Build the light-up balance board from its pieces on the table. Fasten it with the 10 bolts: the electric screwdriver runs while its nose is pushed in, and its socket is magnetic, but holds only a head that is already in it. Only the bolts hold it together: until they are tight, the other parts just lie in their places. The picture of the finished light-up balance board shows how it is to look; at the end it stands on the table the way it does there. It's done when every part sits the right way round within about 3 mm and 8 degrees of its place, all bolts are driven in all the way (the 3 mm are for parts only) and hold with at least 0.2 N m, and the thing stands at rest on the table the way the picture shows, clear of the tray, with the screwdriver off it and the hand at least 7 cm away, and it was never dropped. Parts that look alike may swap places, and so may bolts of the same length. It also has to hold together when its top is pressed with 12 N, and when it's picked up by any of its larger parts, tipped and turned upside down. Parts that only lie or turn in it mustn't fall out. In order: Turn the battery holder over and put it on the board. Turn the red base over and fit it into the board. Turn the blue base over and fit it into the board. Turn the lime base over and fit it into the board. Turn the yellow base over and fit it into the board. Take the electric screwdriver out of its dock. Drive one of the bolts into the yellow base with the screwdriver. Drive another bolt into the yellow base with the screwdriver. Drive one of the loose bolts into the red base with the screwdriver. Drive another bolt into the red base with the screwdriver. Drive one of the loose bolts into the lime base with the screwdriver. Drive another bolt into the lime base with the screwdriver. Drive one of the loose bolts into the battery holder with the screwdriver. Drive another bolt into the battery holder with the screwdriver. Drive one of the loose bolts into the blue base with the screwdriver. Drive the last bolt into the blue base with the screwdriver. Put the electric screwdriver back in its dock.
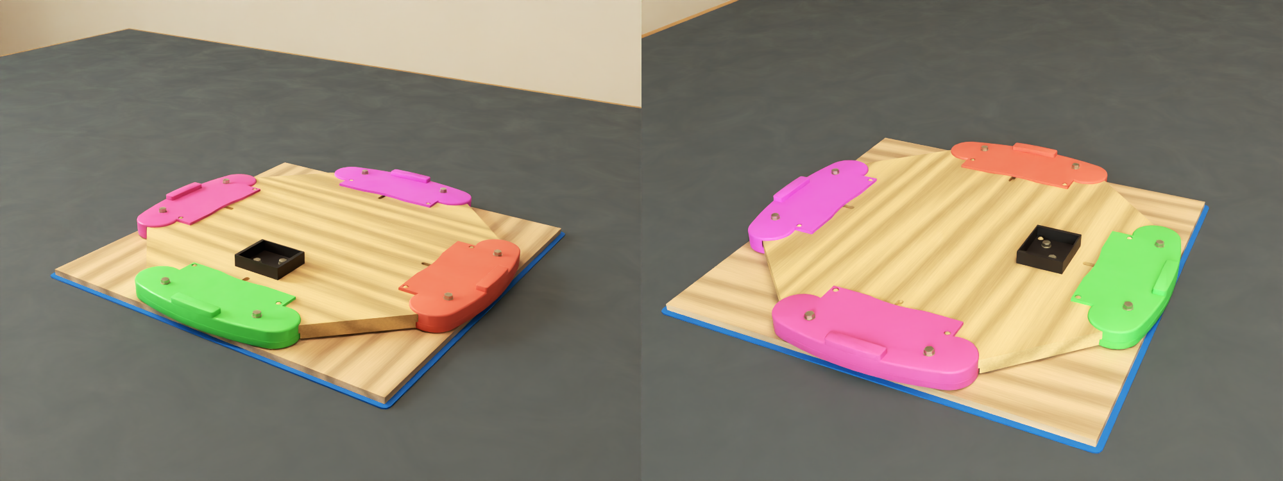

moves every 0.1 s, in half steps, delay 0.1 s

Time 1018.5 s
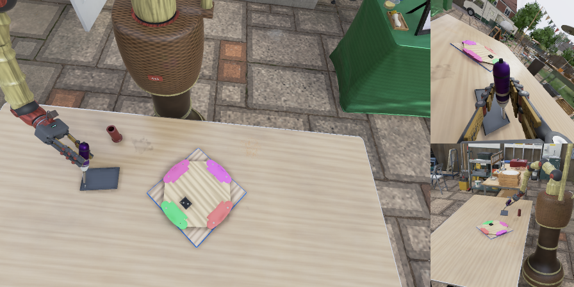C563 R390706336578531446471442424034e370589399

R499512529482474517500
R501514529482474519500
R497514528482472519500
R494514526482472517500
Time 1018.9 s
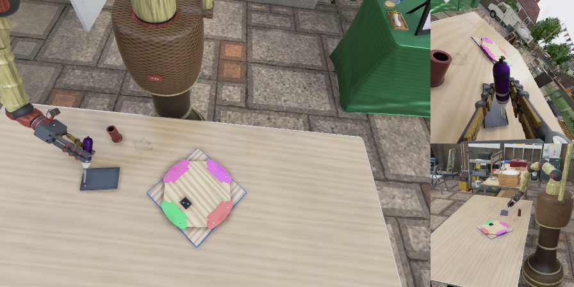C563 R389710342584535458494430429034e369592399

R490516525482474517500
R490516525480474519500
R487514522480474519500
R486514520482472519500
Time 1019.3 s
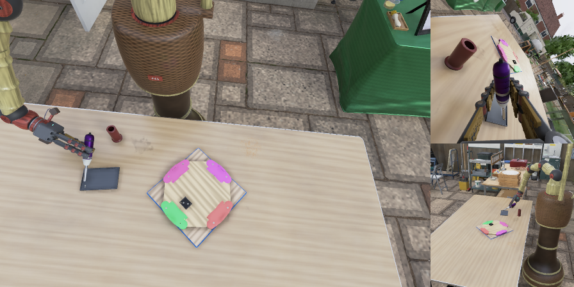C563 R386714347586541469517421441034e369594399

R486516520482472517500
R486516520482472517500
R486516518482474517500
R483514515482474519500
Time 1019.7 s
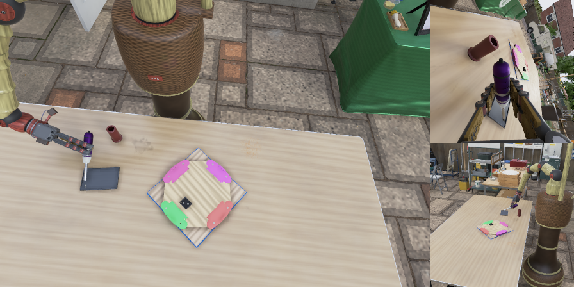C563 R383718351586547479535418455034e369596398

R485514514483476516500
R488512509485480514500
R491510506490486511500
R495504505494492508500
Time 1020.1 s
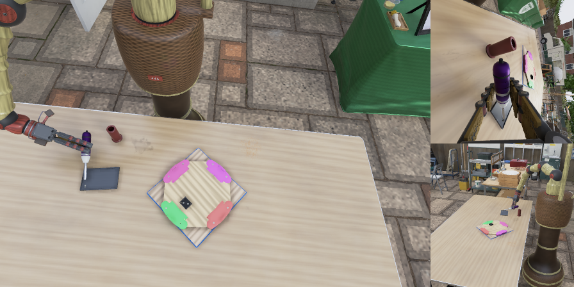C563 R380722353583555487550418471034e370597398

R499500504497496503500
hold
hold
hold
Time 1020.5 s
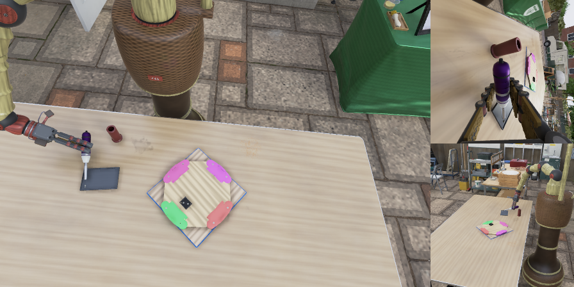C563 R379723353582556488552419474034e370597397

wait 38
R502496500
R502500493
R501502489
R503504487
R501502489
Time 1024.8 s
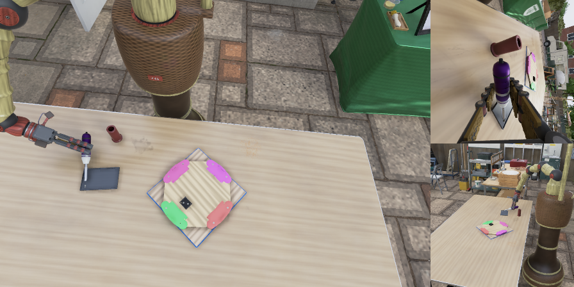C563 R379724352582556489552419474034e371599396

R502500493
R503498495
R503496495
R503496495
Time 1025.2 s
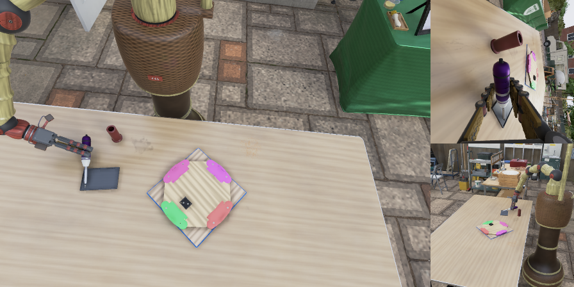C563 R379725350582556488552419474034e371601396

R502496491
R504496491
R504496491
R503496495
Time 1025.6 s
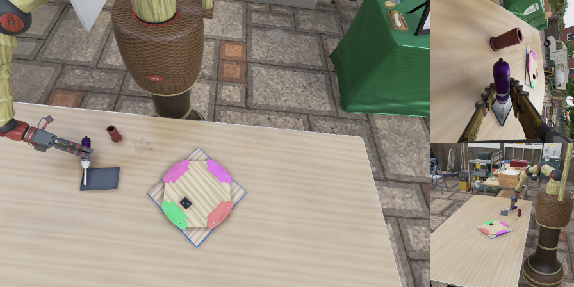C563 R380725348582556488552419475034e372601395

R503498497
R501498498
R501496498
R502496500
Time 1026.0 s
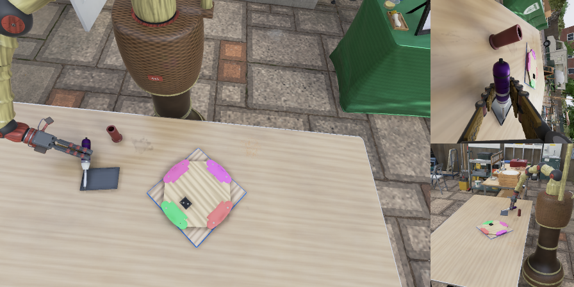C563 R380726346582556488552418475034e372602394

R504498499
R504498499
R504498499502500501500
hold
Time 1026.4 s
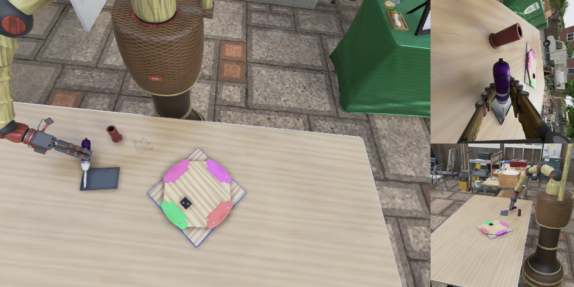C563 R380726346582556487552418475034e372602394

R502496500
R502496501
R501494504
R502492508
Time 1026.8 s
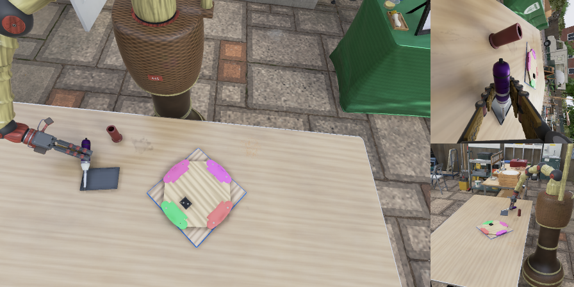C563 R380726346582556488552419475034e372602394

R501490514
R500488518
R499486521
R501486520
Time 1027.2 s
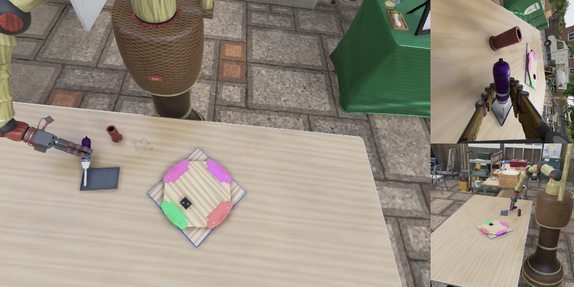C563 R380725348582557488553419474034e372600395

R501490520
R501492514
hold
R500494502
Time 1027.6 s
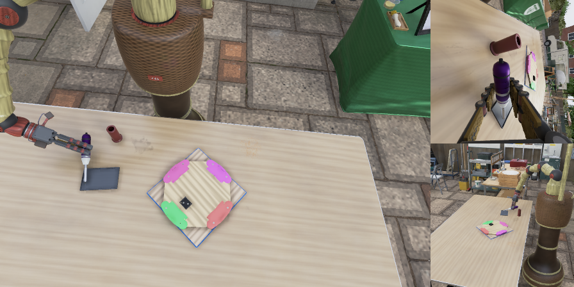C563 R379724351582557488553419474034e371598396

hold
hold
hold
hold
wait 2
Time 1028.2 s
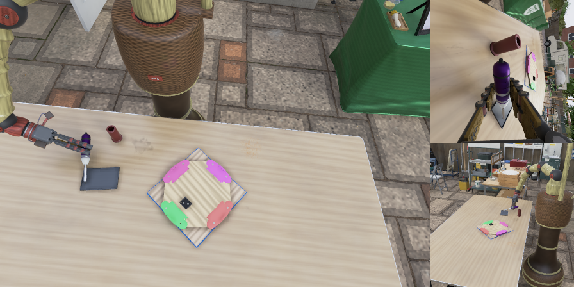C563 R379724351582557488553419474034e371598396

hold
hold
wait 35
R502494501
R506490500
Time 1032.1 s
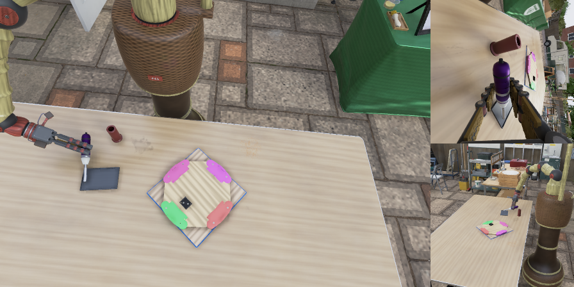C563 R379724351582557488553419474034e371598396

R514486497502500500500
R528476489508504498500
R545466481514506497500
R563456472519508495500
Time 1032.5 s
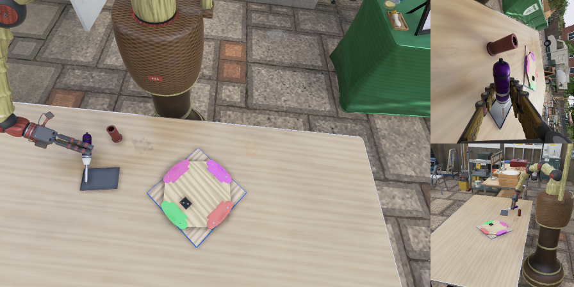C563 R382722350582556489552419472034e372595395

R576452467523508494500
R584450458525510494500
R585450452525512494500
R586452450527512491500
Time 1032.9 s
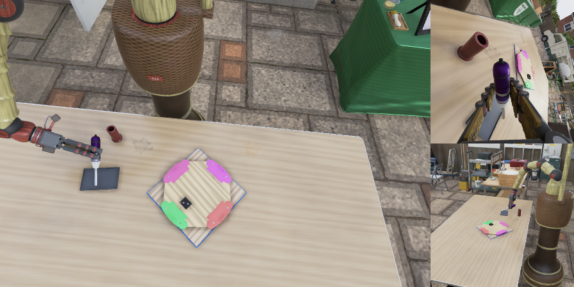C563 R397713343583556493547424455034e380585387

R584456448527512491500
R586458448525512492500
R583460446525512494500
R583462446527512493500
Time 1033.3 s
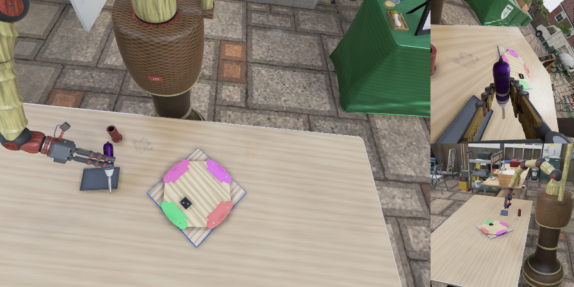C563 R415704331585553496539433437034e390579378

R583464444527512491500
R583466444525512492500
R583468442525512494500
R582470440527512493500
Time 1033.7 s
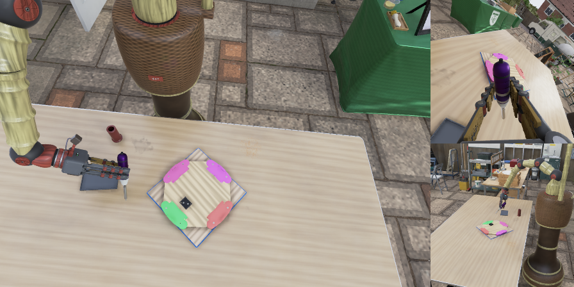C563 R432698319587549500530445422034e402576370

R582472440527512493500
R586476441527514493500
R587478435527514493500
R586482433529514493500
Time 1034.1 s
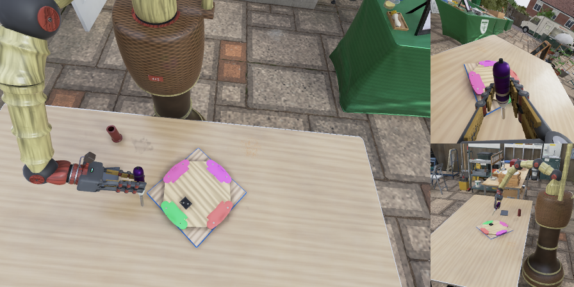C563 R450693306589545502521462410034e413577363

R584486432529514491500
R584488430527514491500
R582492432527514493500
R573496438525514494500
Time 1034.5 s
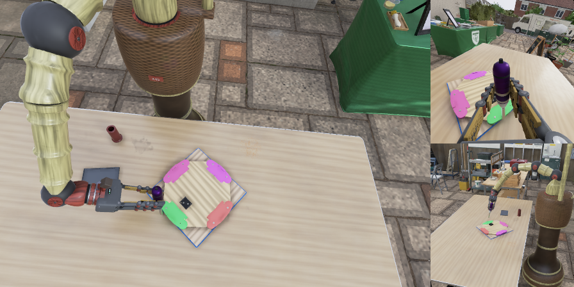C563 R468691291592540504512481402034e424584357

R561504448521512495500
R542510463516510496500
R526514479509508496500
R511512493
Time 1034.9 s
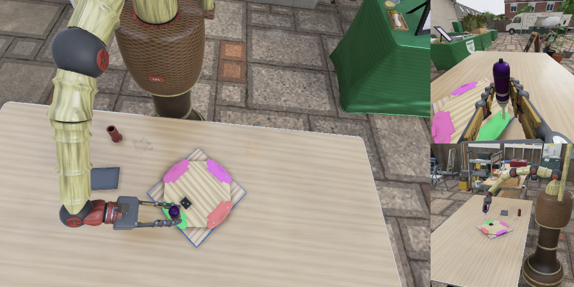C563 R481692279593536504505498400034e433595353

R500506502
R496500501
hold
R499496502
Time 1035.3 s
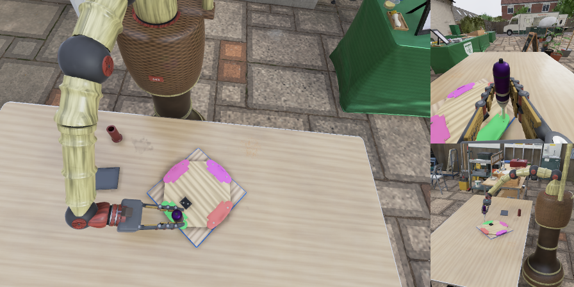C563 R483695278594535502502499400034e433599353

hold
hold
hold
R499494504500500500500
hold
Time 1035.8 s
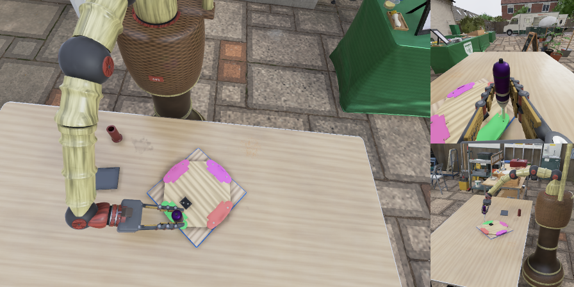C563 R483695278594535502502499400034e433599353

hold
R499494502
hold
hold
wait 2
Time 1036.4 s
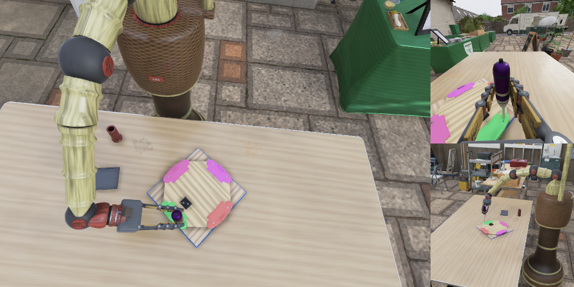C563 R483695278594535502502499400034e433599353

hold
hold
hold
hold
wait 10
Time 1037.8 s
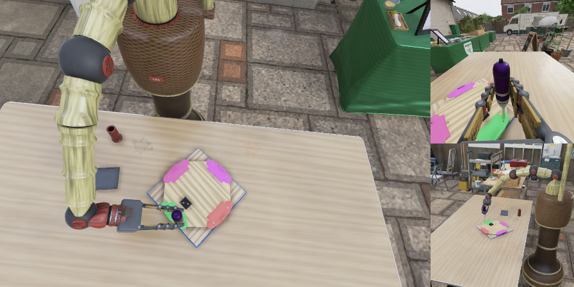C563 R483695278594535502502499400034e433599353

hold
hold
hold
hold
hold
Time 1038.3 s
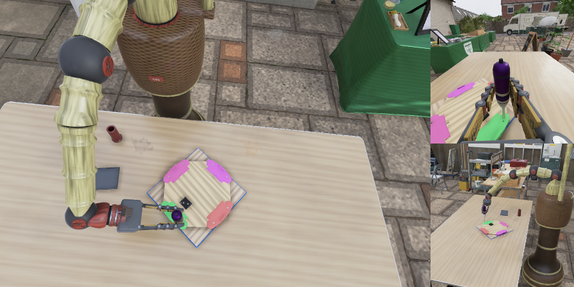C563 R483695278594535502502499400034e433599353

hold
hold
hold
hold
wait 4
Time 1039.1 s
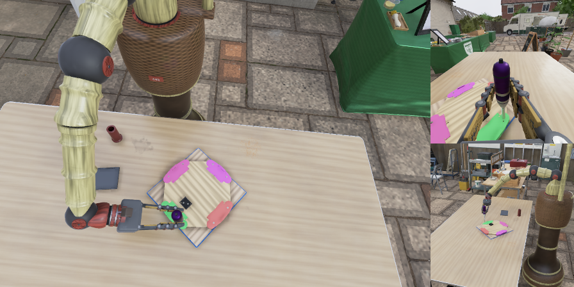C563 R483695278594535502502499400034e433599353

hold
hold
hold
hold
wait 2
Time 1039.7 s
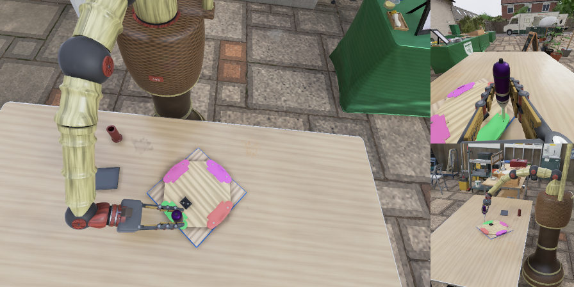C563 R483695278594535502502499400034e433599353

hold
hold
R499498504
R499504504
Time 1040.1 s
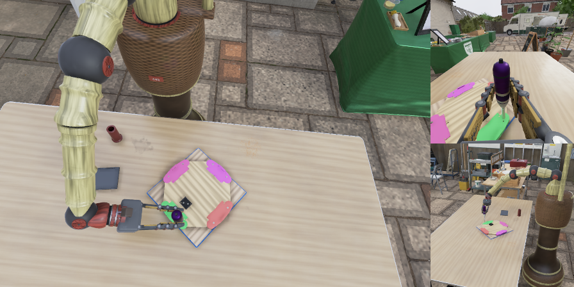C563 R483695278594535502502499400034e433599353

R499506504
R497504503
R497502505
R499500504
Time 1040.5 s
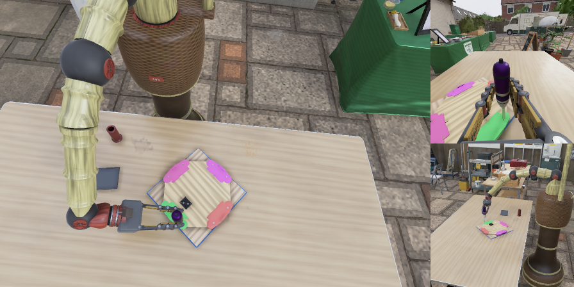C563 R482697278594535502502499400034e433601353

R500498502
R500496500
R500496502
R501496506
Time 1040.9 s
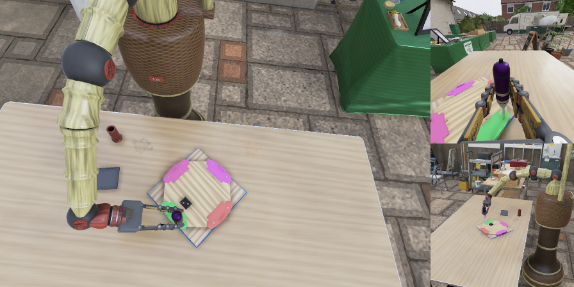C563 R482698278594535502502500400034e433602353

R500496506
R497494505
R497494503
R499496502
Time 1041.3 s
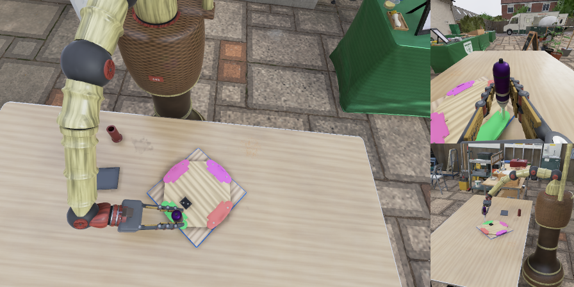C563 R482698279594535502502499400034e433601353

R500496502
hold
hold
hold
hold
